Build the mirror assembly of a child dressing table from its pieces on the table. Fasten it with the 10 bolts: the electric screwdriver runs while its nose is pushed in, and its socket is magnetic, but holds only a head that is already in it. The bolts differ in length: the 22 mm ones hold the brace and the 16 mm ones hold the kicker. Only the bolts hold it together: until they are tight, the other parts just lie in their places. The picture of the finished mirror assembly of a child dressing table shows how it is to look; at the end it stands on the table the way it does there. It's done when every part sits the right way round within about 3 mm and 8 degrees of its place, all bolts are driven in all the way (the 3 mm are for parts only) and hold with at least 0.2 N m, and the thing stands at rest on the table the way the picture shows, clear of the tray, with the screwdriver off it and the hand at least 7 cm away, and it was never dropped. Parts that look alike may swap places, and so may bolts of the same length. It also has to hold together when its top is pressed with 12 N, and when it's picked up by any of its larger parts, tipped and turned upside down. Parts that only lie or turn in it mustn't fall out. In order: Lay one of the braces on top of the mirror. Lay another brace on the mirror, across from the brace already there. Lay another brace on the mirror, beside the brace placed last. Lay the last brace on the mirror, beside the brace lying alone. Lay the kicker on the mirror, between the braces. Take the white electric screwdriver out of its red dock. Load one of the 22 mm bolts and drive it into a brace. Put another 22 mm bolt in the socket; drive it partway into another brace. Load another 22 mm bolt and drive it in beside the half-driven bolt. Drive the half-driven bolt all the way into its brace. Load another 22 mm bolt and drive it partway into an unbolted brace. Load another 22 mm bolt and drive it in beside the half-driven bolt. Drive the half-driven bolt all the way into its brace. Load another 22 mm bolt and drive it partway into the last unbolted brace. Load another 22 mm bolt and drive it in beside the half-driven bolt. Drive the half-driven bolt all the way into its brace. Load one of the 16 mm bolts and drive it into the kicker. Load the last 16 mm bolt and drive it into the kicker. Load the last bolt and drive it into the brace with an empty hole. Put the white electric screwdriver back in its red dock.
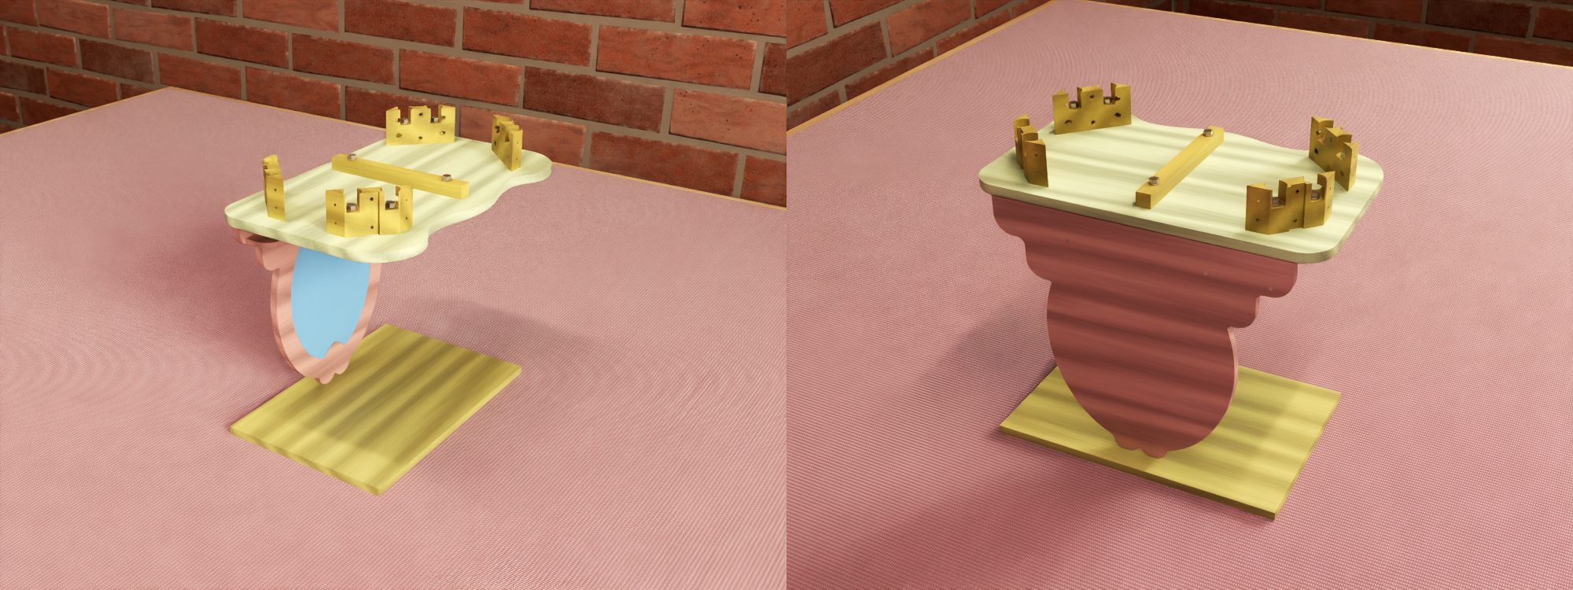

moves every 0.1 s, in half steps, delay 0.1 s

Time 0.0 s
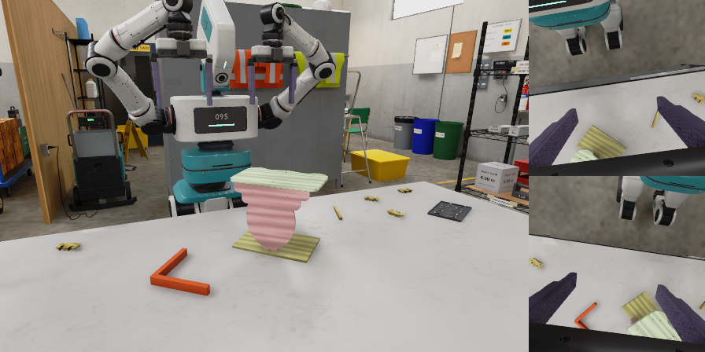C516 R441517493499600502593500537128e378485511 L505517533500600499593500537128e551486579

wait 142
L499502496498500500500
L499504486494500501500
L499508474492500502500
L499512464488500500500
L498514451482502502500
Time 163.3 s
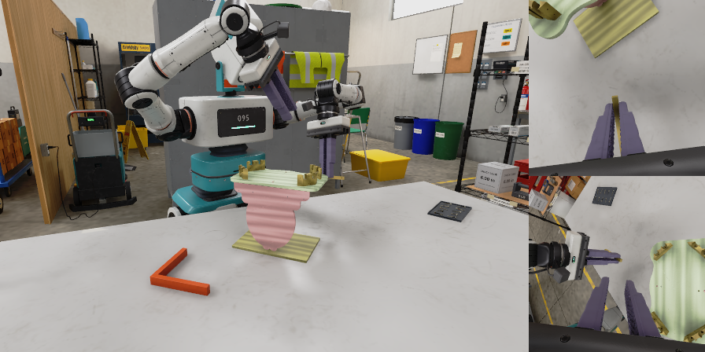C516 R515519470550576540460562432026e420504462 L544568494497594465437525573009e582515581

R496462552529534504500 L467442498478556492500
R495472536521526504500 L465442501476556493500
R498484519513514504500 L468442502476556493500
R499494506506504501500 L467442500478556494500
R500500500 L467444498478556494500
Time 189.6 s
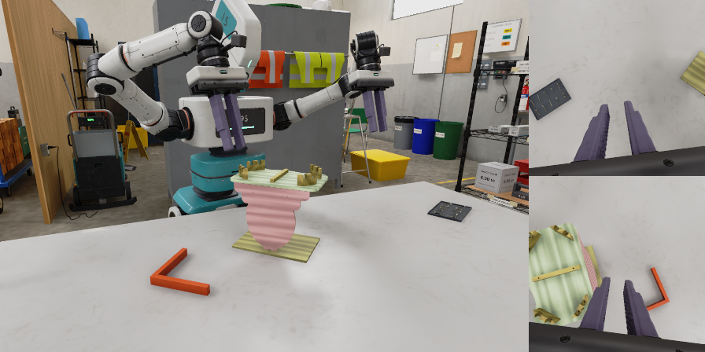C516 R478536430525594475425502434023e394497471 L578535493512594468406500465025e581504582

R449500498500510500500 L466500462500510500500e482488469 B500500434
R468500502500506500500 L477498476498506498500 B500500435
L493498493 B500500441
R510500500500498502500 L509500506498498500500 B500500451
R532498496500494502500 L528500519498494502500 B500500465
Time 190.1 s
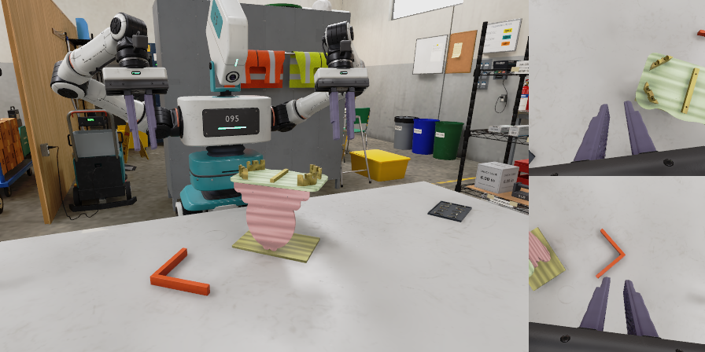C516 R430536431517593468408503461023e362499492 L545535459502594467400501496025e572501545

R551500490500490500500 L543500530500490500500 B500500481
R563500487500488500500 L552500536500488500500
R563500489500490500500e546482483 L550502537500490500500
R546500493500492500500 L536502527500492500500
R522498496 L517500515
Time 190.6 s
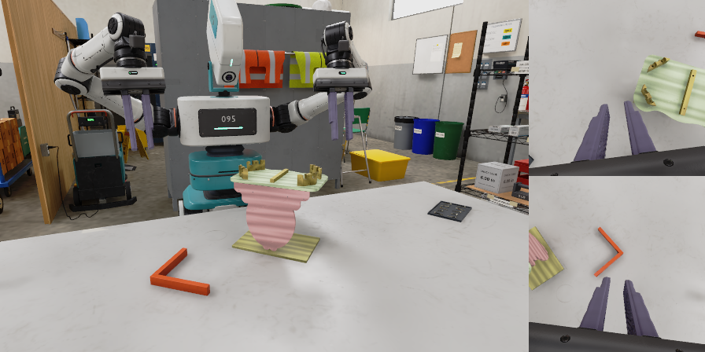C516 R433536431517594469409503459023e366496494 L547535461503594466400501494025e577503545

R506500499500498500500 L505498505
R502500500
R502500500
R502500500 L500500500
hold
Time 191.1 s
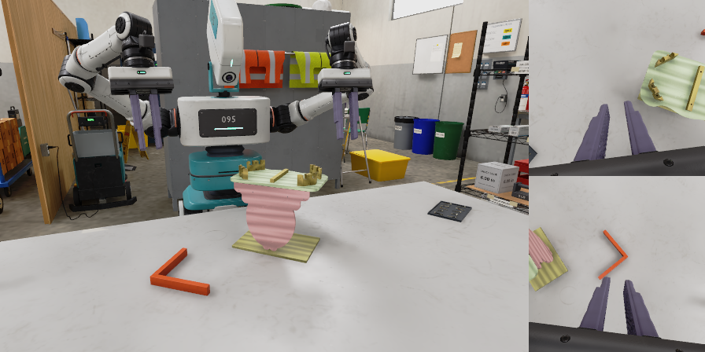C516 R436536430517594469410502457023e368495493 L550535463503594467400501492025e578504547

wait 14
R500500500500500500540
R496500499500500500540
R491500498500500500540
R474502493496500499539
R451504489491498496500
R427506484489498494500
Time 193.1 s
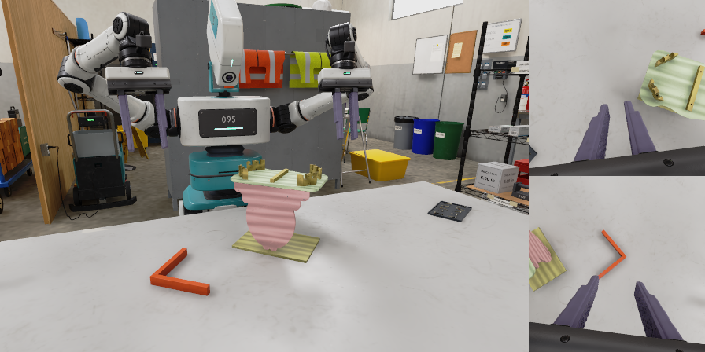C516 R434536429517593468410502457065e366496494 L550535463503594467400501492025e578504547

R413508481488498492500
R406508480486498493500
R404508480486498493500
R404506478486498493500
R404506476487498495500e447544543
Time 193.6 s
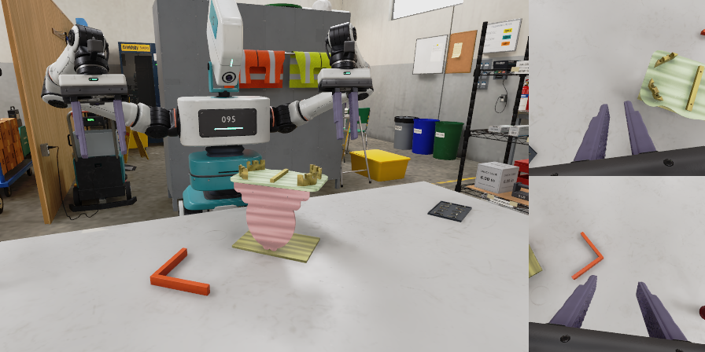C516 R410538424525587457411503455064e347508503 L550535463503594467400501492025e578504547

R404506476487498495500
R406508478486500493500
R405510476486500493500
R405510474486498493500
R405510476484498493500
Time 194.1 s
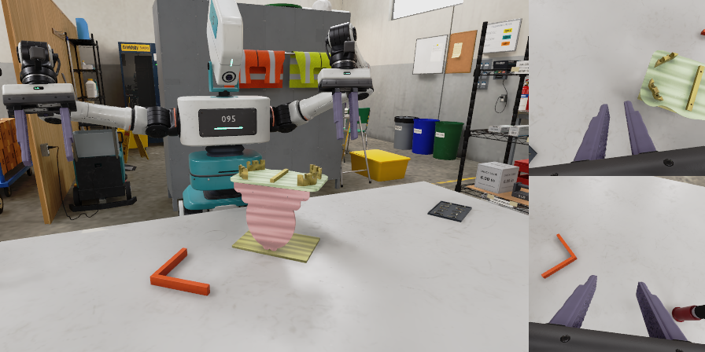C516 R384540418532578447412503453064e335521514 L550535463503594467400501492025e578504547

R404508476484498493500
R402508477486498493500
R402508477486500493500
R402508477485500495500
R405506476485498495500
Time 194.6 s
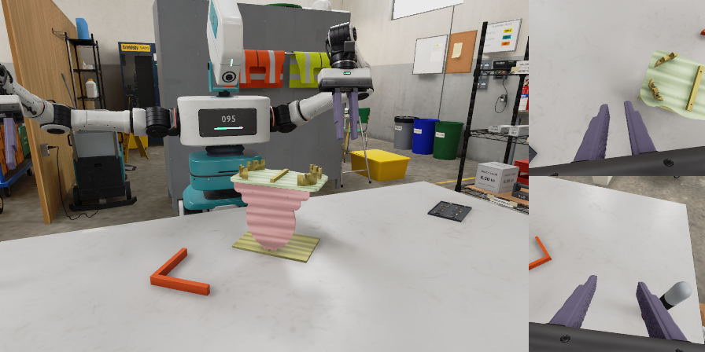C516 R357542411538567437413504451064e330530521 L550535463503594467400501492025e578504547

R412508477486498493500
R420512477487500495500
R440526477489500496500
R467540480493500497500
R488548482
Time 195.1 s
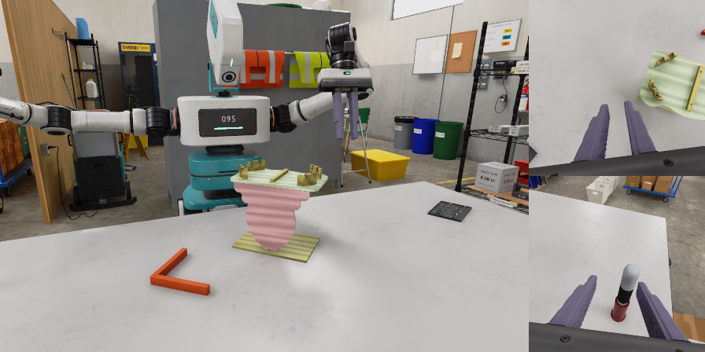C516 R334546405543556430414503449064e331530520 L550535463503594467400501492025e578504547

R499546484
R502532491
R502518498
hold
hold
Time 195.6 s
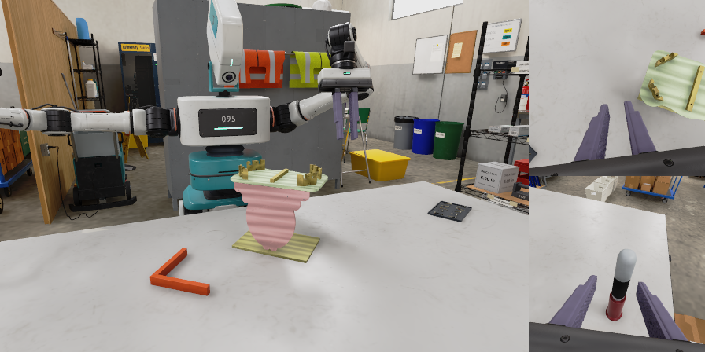C516 R333556402543555429414502449064e331532519 L550535463503594467400501492025e578504547

hold
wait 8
R500502500
R499508496
R498518490
R496530482
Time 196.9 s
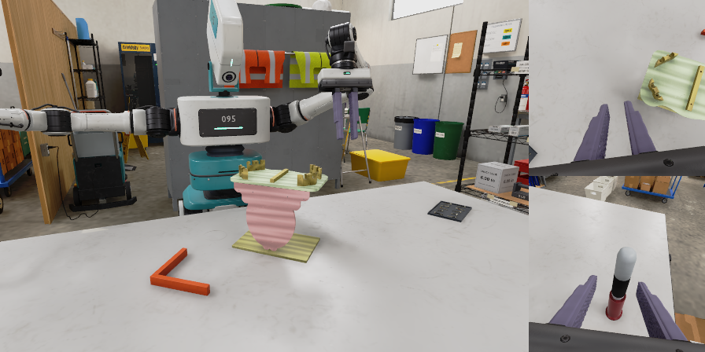C516 R333557401543555429414502449064e331532519 L550535463503594467400501492025e578504547

R499538476498500502500
R503534475
R509526476
R511520475
R514520477
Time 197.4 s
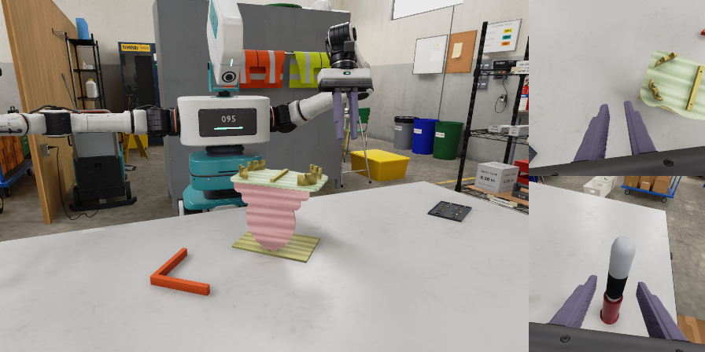C516 R334565395543555428414501449064e334532513 L550535463503594467400501492025e578504547

R514518477
R510516480
R509510484
R506508491
hold
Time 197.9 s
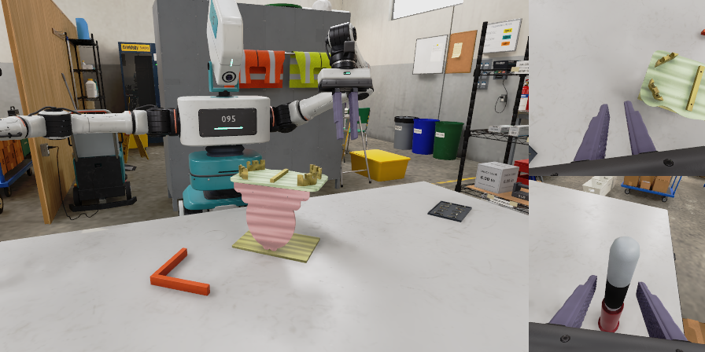C516 R337569389542555428414501449064e337532508 L550535463503594467400501492025e578504547

hold
R498500500500500500460
R498500500500500500460
R500500500500500500460
hold
R500500500500500500460
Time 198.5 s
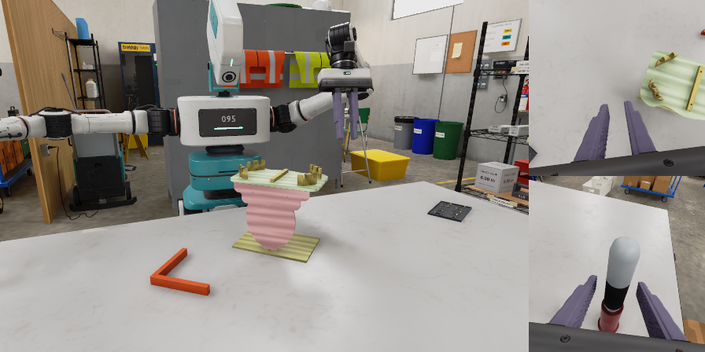C516 R337570389542555428414501450062e337532507 L550535463503594467400501492025e578504547

R500500500500500500461
hold
hold
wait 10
R498498500
R498496500
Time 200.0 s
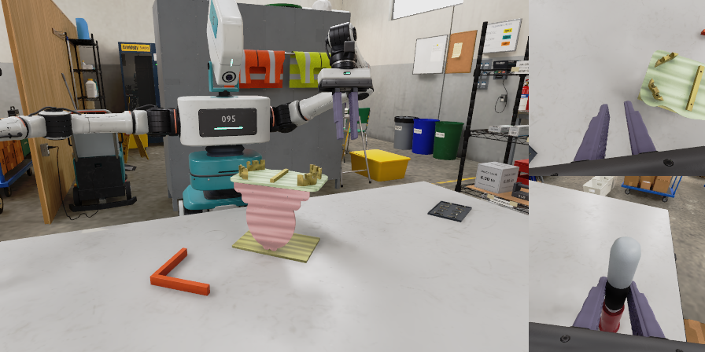C516 R337570389543555429414501449032e337532507 L550535463503594467400501492025e578504547

R496490501
R496480501
R498470500
R500462500
R502452500
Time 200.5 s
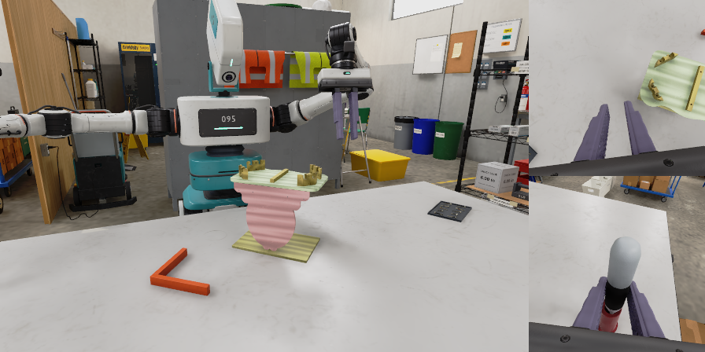C516 R337566389542556428414501450032e337531507 L550535463503594467400501492025e578504547

R502444500
R504436499
R504430499
R504426499
R502428502
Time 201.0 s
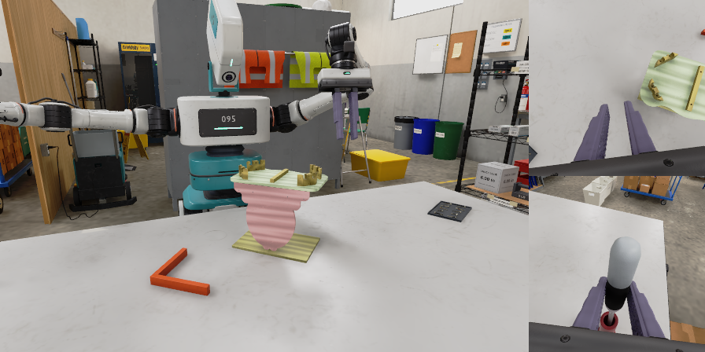C516 R337549389542556429414501449032e339526505 L550535463503594467400501492025e578504547

R502436502
R500448500
R500468500
R500486500
R500494500
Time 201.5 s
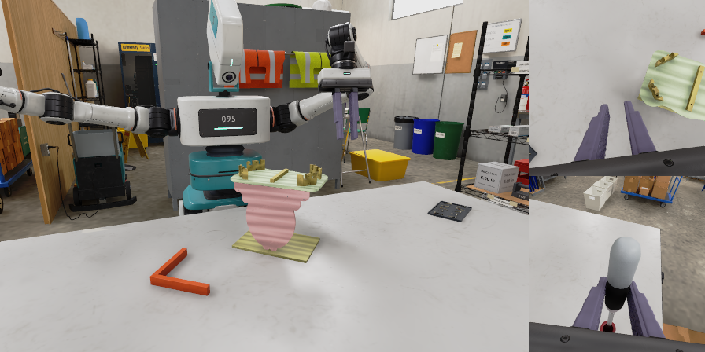C516 R337536389543556429414501449032e344520501 L550535463503594467400501492025e578504547

R500496500
hold
hold
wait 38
R505498503
R511496504
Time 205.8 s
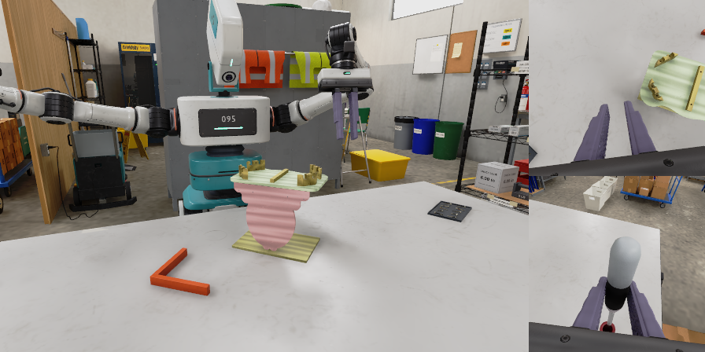C516 R337536389543555428414501449032e344519501 L550535463503594467400501492025e578504547

R527490511500496500500e480498524
R547486521500492500500
R568482533500492498500
R584482540500490498500
R592478543500488498500
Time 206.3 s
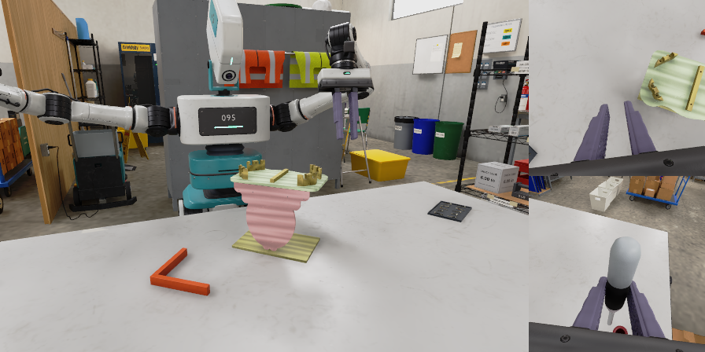C516 R347534394545556430416501446032e338521509 L550535463503594467400501492025e579503547

R594478542500488498500
R592478541500488500500
R590480541500488500500
R592478543500488498500
R594478542500488498500
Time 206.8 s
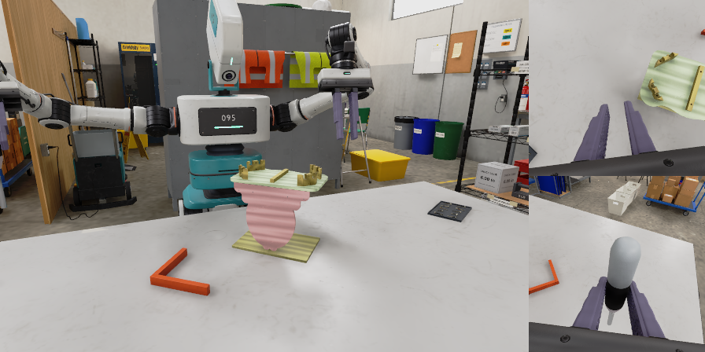C516 R373529405552555435422501438032e333525516 L550535463503594467400501492025e579503547

R594478542502488498500
R592480541502490500500e502488502
R590480541500490500500
R590476541500488500500
R588480542500488498500
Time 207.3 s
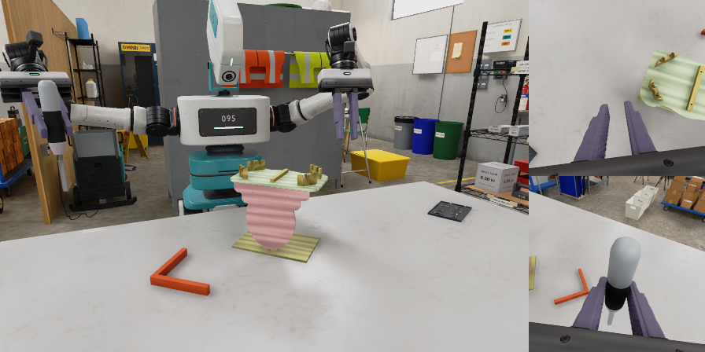C516 R398524417558555441428502431032e333523516 L550535463503594467400501492025e578503547

R585482540500488498500
R585480538500490500500e514474487
R589478539500490500500
R592476541500490498500
R590480543500488498500
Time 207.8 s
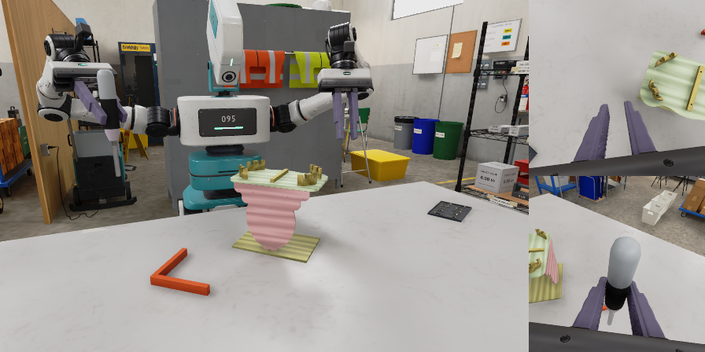C516 R422518428564555447435502424032e336517513 L550535463503594467400501492025e578504547

R588480544500488498500e523464483
R590480543500490500500
R590480541500490500500
R591482539500490498500
R589482539500488498500
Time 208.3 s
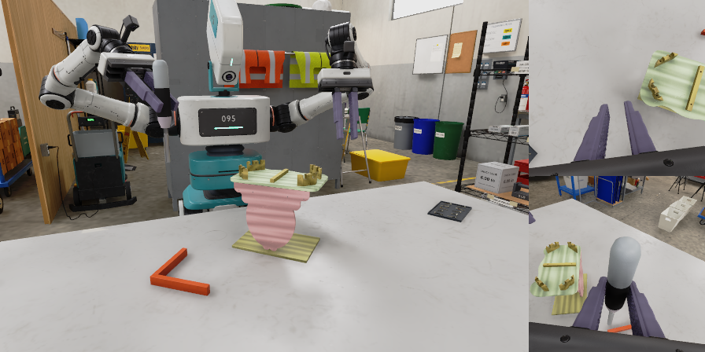C516 R447513439569556454443503418032e344507507 L550535463503594467400501492025e578503547

R587480540498488498500e543460481
R576482536498492498500
R559484531500494498500
R537488521500494500500
R518494509
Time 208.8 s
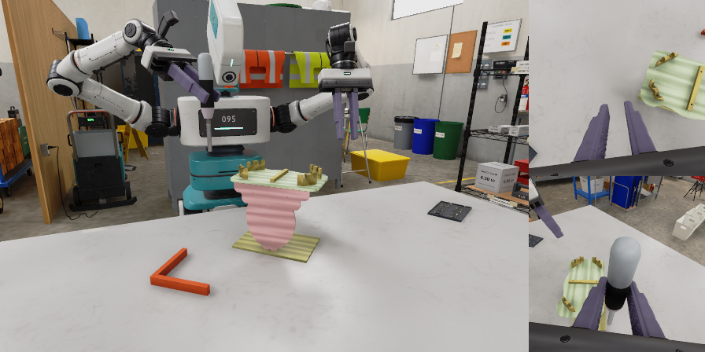C516 R469509449573555460450502413032e355498502 L550535463503594467400501492025e578504547

R505498503
R500498502500500498500
hold
hold
hold
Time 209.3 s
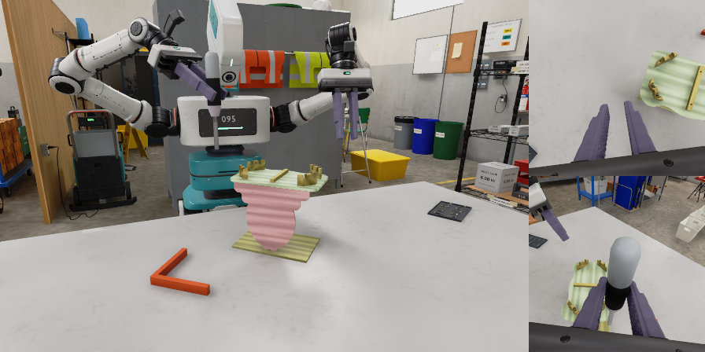C516 R472508451574555461452503413032e356497501 L550535463503594467400501492025e578504547

hold
R496498499 L498500498 B500500496
R491498498500502500500 L493500493500502500500 B500500490
R481498498500504500500 L483500487500504500500 B500500482
R473498499500506500500 L476500484500506500500 B500500475
R471498500500506500500 L472498483500506500500 B500500468
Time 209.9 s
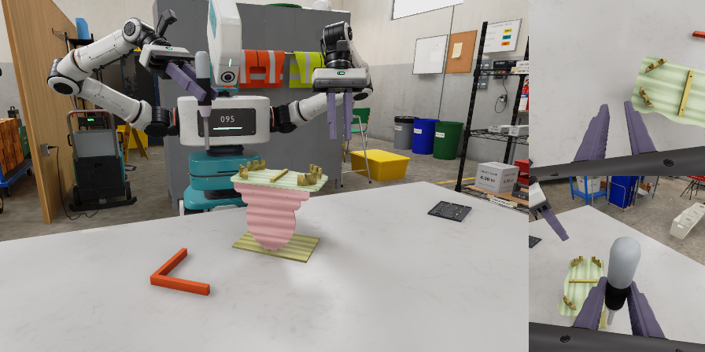C516 R464508450571555456446503416032e353497505 L543535457501594467400500498025e576503542

R471498500500506500500 L472500483500506500500 B500500462
R472498502500506500500 L472500483500506500500 B500500456
R474500503500506500500 L473500485500506500500 B500500449
R474500503500506500500 L473500487500506500500 B500500443
R476498505500506500500 L473500489498506500500 B500500439
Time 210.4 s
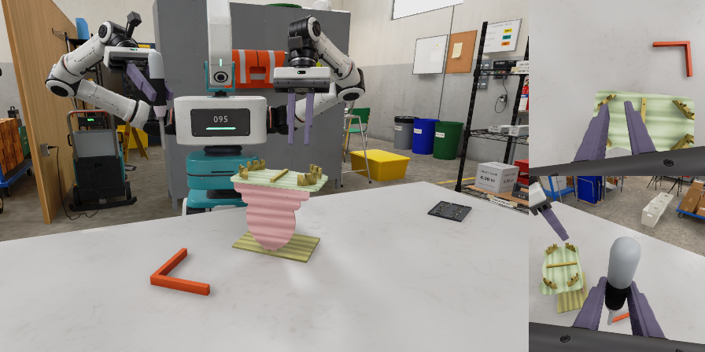C516 R435509451560555441429503430032e339500525 L513535441493594468402500521025e564503519

R479496506500504500500 L476498493498504500500 B500500434
R481498506500504500500 L478498494500504500500 B500500430
R481498506500504500500 L479500496500504500500 B500500426
R485498507500504500500 L481500498498504500500 B500500423
R489498508 L485498499 B500500421
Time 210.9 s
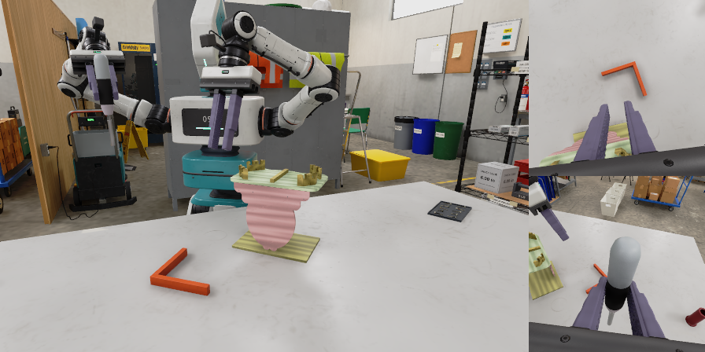C516 R396509464539555426411503455032e327502561 L468535430484594471413500550025e539502492

R491498508500502500500 L488498500500502500500 B500500420
R493498505500502500500 L490500500500502500500 B500500418
R495498505 L492500502 B500500417
R497498505500502500500 L496500501498502500500 B500500418
R500498502 B500500419
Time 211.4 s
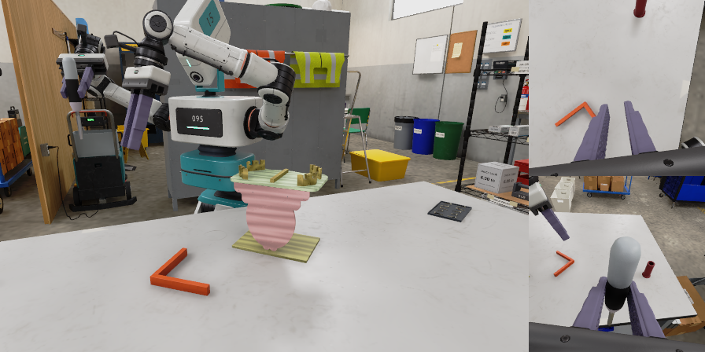C516 R362509490513555417401503487032e327503604 L418535435475594478434500575025e506502470

R504498497 L504500499 B500500420
L506500499500498500500 B500500422
R505498495500498500500e504492499 L507500496 B500500425
R507498493 L511498496500498500500 B500500429
R506498489500498502500 L515498493500496500500 B500500433
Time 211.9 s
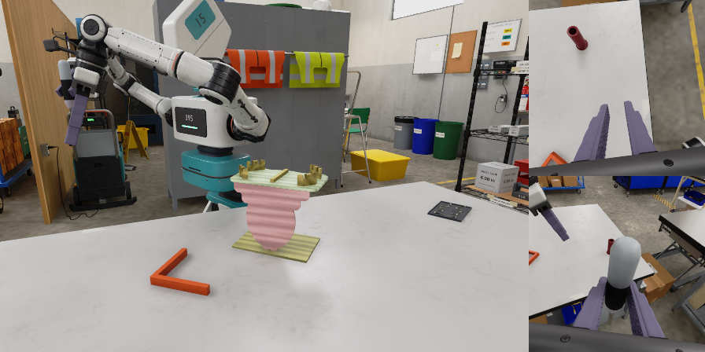C516 R340509521488555417401503516032e341502641 L378535452470594486459501591025e471502460

R505498487500496502500 L515500491 B500500437
R507498486500496500500 L514500489500498502500 B500500442
R507498484498496500500 L516500487500496502500 B500500447
R508496480498496500500 L520500486500494500500 B500500453
R506498478500496500500 L521500484500494500500 B500500459
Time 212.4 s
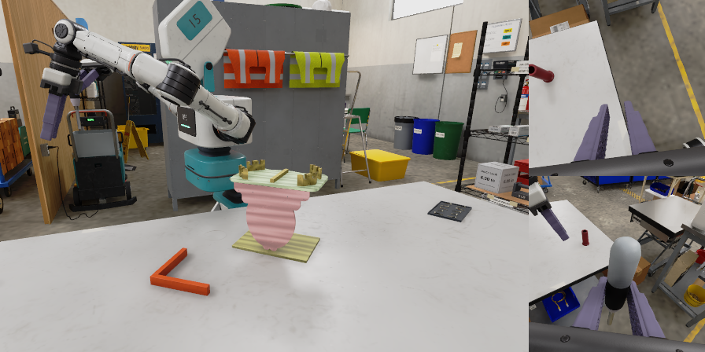C516 R331509544472555421406503535032e358501664 L355535469467594492477501597025e446502458

R507498476500494500500 L520500480500496500500 B500500466
R509498474500494500500 L522500477500496500500 B500500473
R507498474500494500500 L524498477500494500500 B500500480
R507498474500494500500 L524498477500492500500 B500500487
R507498474500494500500 L524500477500494500500 B500500494
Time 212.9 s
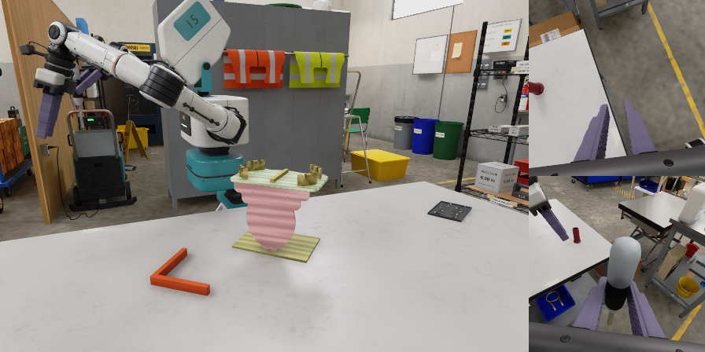C516 R330508551468555423408503540032e366499671 L350535475467594494483501598025e437503456

R507498474500494500500 L522500477500494500500 B494500499
R506498478498494500500 L519500482 B483500500
R508496488e501492494 L515498491500496500500 B469500499
L510496498 B457500499
R504496501 B447500499
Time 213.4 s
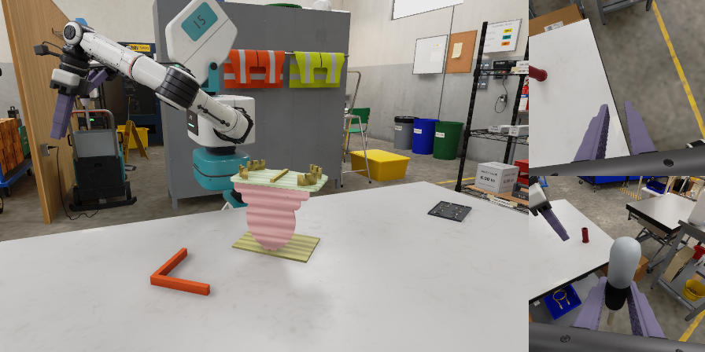C516 R339509550471555421407503536032e372497671 L362535475467594493479500598025e447504457

B442500499
B440500499
R500498500 L502500500 B443500500
B448500500
R500498498 B457500499
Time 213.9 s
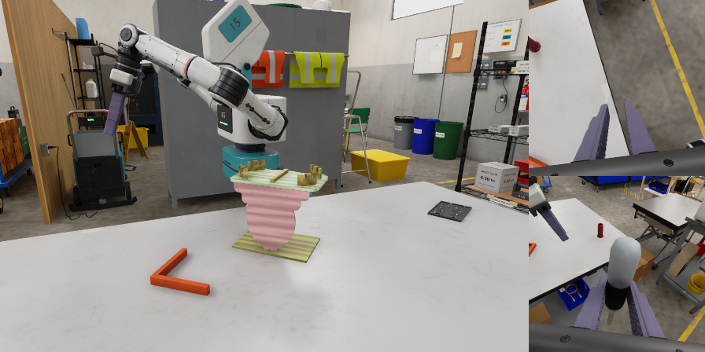C516 R369508563471554421407503537032e401497683 L391535487467594492479501598025e475504469

R498498500 L496500501 B469500499
B482500500
R496502499 L497504496 B494500501
R499502494502498500500 L503502493 B501500505
R502500487 L508502490500498500500 B502500512
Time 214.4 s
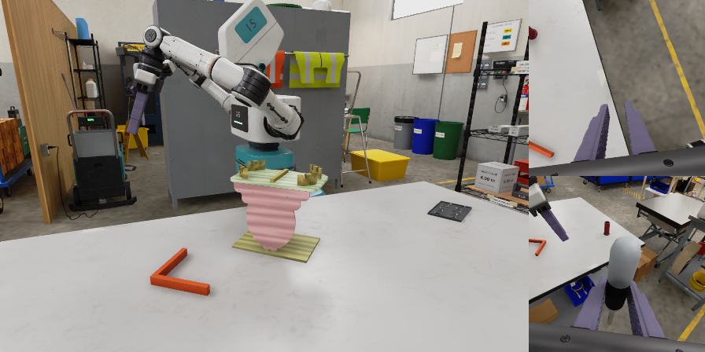C516 R380508568471554421407503537032e415496689 L402535492467594492479501598025e489504475

R506498480500496500500 L517500484500496500500 B500500520
R511496475498494500500 L525498481500494500500 B499500527
R511498473498494500500 L527498480500494500500e525498493 B499500533
R509498474500494500500 L525500481500494500500 B500500539
R511498475500494500500 L525500481500494500500 B500500546
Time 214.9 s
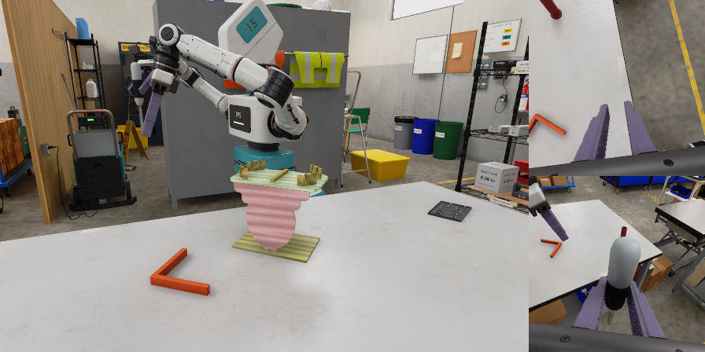C516 R385509550483555418403503523032e406495677 L419535478469594487465501594025e504505472

R512498477498494500500 L525500483500494500500 B500500552
R512498479498494502500 L526498485500494500500 B499500557
R513496481500496502500 L524498487500494500500 B500500562
R513498483500496500500 L525500491 B500500567
R511498484500496500500 L523500491500496500500 B500500571
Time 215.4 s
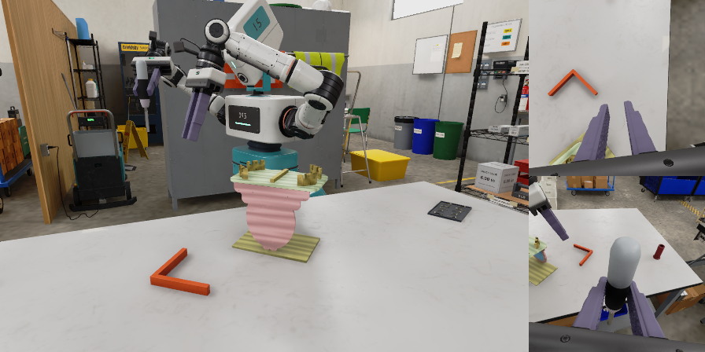C516 R403508520504555417400502496032e392494650 L454535459473594479441501581025e536506474

R512498487500496500500 L521500494500496500500 B500500574
R513498491498496500500 L518500496502496500500 B500500577
R511498492 L514500499 B500500579
R509498494500498500500 L512500500500498500500 B500500581
R507496496500498500500 L512500500 B500500582
